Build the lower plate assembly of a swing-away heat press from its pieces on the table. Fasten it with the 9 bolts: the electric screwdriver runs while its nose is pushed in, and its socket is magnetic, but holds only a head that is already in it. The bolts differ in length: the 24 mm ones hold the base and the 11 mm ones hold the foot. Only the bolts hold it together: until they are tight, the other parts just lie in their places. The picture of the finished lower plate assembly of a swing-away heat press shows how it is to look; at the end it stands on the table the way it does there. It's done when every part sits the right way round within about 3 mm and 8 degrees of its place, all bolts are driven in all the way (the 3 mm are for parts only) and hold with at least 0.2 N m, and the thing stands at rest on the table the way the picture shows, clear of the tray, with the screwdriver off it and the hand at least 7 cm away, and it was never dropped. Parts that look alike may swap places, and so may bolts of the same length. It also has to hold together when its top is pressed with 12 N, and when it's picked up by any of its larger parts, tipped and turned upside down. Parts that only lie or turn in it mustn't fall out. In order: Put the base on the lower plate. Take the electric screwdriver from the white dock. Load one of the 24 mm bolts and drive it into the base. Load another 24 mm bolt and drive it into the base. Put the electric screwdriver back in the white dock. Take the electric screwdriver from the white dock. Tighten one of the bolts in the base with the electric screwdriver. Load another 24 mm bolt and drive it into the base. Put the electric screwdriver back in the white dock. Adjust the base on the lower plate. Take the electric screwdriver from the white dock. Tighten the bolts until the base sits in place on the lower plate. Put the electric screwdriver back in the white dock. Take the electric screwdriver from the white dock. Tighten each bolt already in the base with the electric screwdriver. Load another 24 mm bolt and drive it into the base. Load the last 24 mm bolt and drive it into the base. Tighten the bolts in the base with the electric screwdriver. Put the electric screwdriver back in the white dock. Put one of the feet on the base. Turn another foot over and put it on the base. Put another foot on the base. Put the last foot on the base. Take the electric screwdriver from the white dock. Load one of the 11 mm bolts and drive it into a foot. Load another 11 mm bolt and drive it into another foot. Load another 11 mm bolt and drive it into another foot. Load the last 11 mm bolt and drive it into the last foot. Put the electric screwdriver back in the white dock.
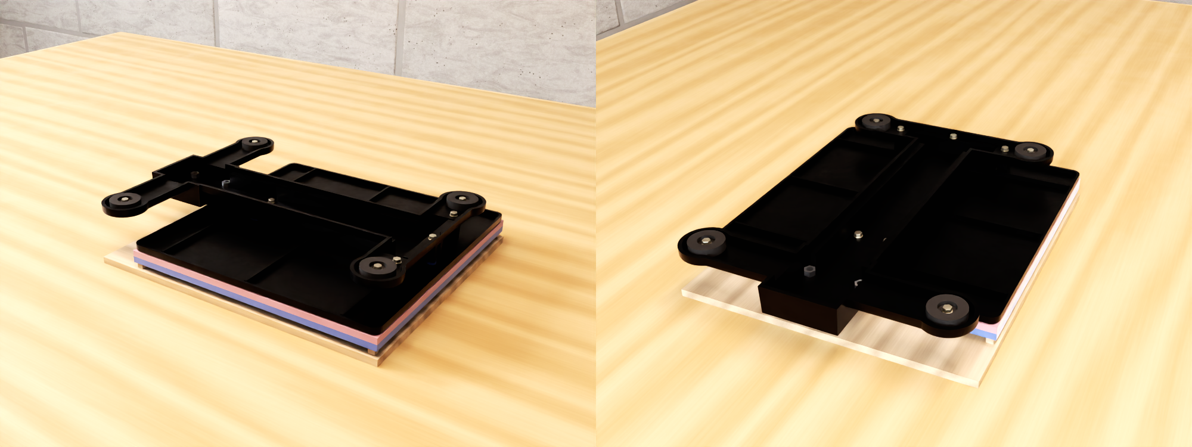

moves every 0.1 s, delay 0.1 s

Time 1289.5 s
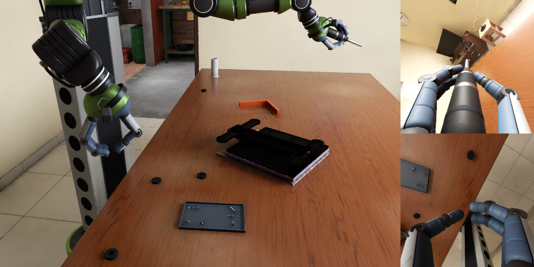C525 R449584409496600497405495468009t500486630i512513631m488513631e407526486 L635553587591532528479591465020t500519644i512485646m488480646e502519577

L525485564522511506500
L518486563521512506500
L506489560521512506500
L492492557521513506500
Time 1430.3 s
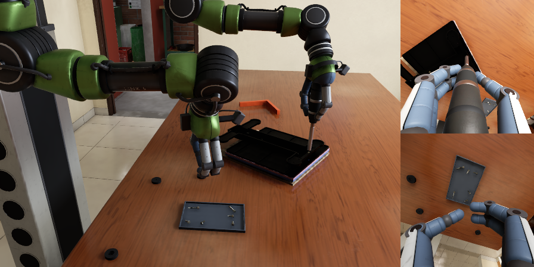C525 R498593404500600500532500405009t500486630i512513631m488513631e418530397 L574584463497600499523500403020t500519645i512481646m488484645e487515496

L499505500
L499505500
L498506500
L498506500
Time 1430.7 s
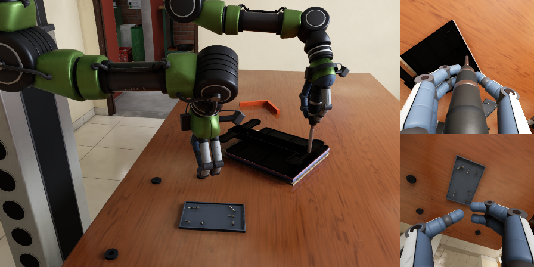C525 R498593404500600500532500405009t500486630i512513631m488513631e418530397 L574586463497600499524500403020t500519645i512481646m488484645e487515496

L498507500
L498507500
hold
L498503500
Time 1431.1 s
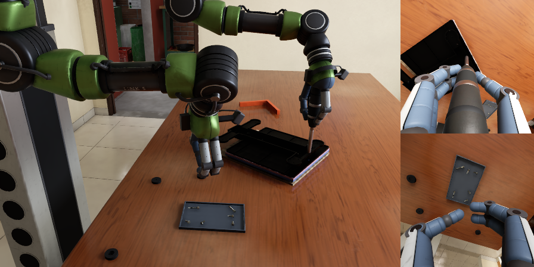C525 R498593404500600500532500405009t500486630i512513631m488513631e418530397 L574588463498600499524500403020t500519645i512481646m488484645e488514496

hold
L498503501
hold
Lm500522490
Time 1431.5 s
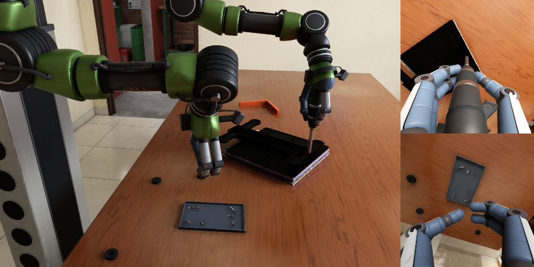C525 R498593404500600500532500405009t500486630i512513631m488513631e418530397 L574588463497600499524500403020t500519645i512481646m488484645e488514496

L498503500
hold
L498504500
hold
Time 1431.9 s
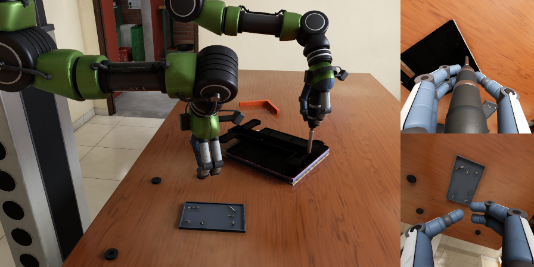C525 R498593404500600500532500405009t500486630i512513631m488513631e418530397 L574588463497600499524500403020t500519645i512481646m488484645e488514496

hold
hold
hold
hold
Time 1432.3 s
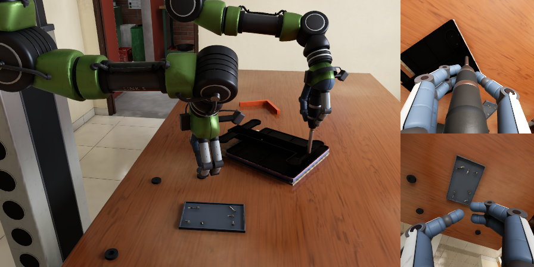C525 R498593404500600500532500405009t500486630i512513631m488513631e418530397 L574588463497600499524500403020t500519645i512481646m488484645e488514496

hold
hold
hold
hold
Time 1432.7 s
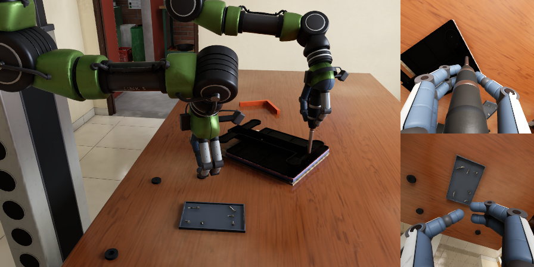C525 R498593404500600500532500405009t500486630i512513631m488513631e418530397 L574588463497600499524500403020t500519645i512481646m488484645e488514496

hold
hold
hold
hold
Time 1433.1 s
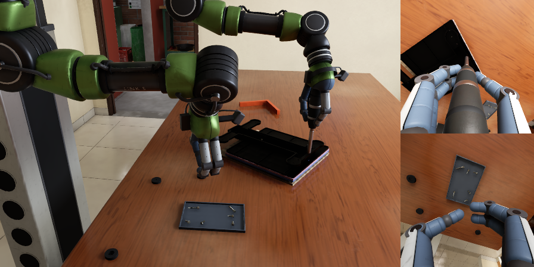C525 R498593404500600500532500405009t500486630i512513631m488513631e418530397 L574588463497600499524500403020t500519645i512481646m488484645e488514496

hold
hold
hold
hold
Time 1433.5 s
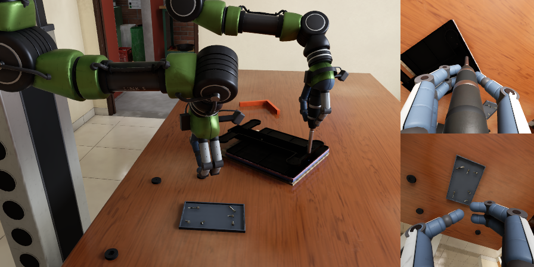C525 R498593404500600500532500405009t500486630i512513631m488513631e418530397 L574588463497600499524500403020t500519645i512481646m488484645e488514496

hold
hold
L498502500
L498501500
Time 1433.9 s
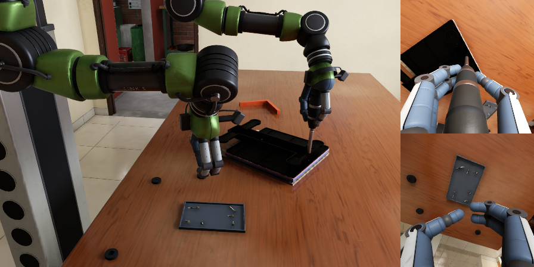C525 R498593404500600500532500405009t500486630i512513631m488513631e418530397 L574588463497600499524500403020t500519645i512481646m488484645e488514496

L498498500
L498493500
L497488502
L494482504500500500500
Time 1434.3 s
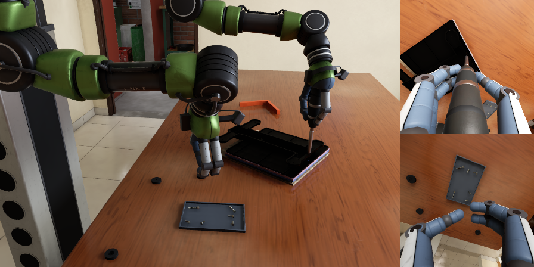C525 R498593404500600500532500405009t500486630i512513631m488513631e418530397 L574587463497600499524500403020t500519645i512481646m488484645e487515496

L487478509
L476481517
L467487524
L460492530
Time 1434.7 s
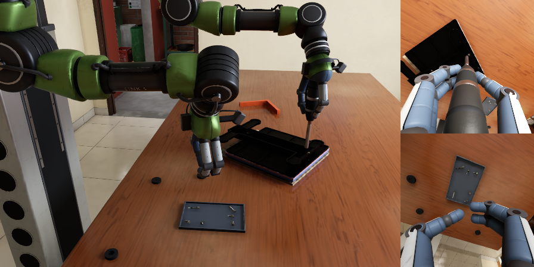C525 R498593404500600500532500405009t500486630i512513631m488513631e418530397 L570582466498600499523500403020t500519645i512481646m488484645e480519498

L457495533
L455497535
L454498535
L455498534
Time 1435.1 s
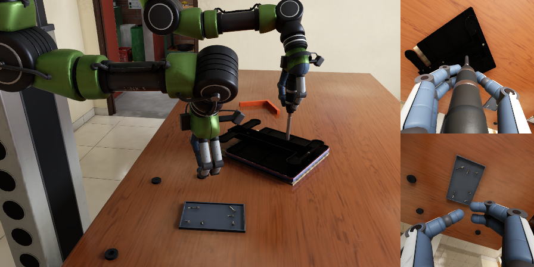C525 R498593404500600500532500405009t500486630i512513631m488513631e418530397 L557581476498600499524499403020t500519645i512481646m488484645e466525503

L460498529
L469498523501500501500
L479499515
L488499508
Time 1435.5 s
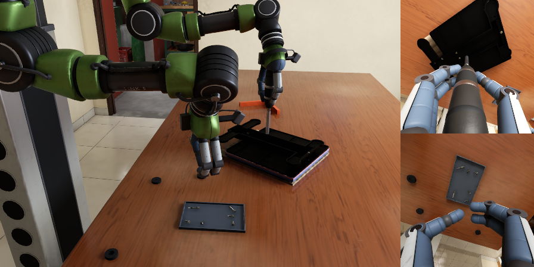C525 R498592404500600500532500405009t500486630i512513631m488513631e418530397 L545580485497600499524500403020t500519645i512481646m488484645e455528505

hold
hold
hold
hold
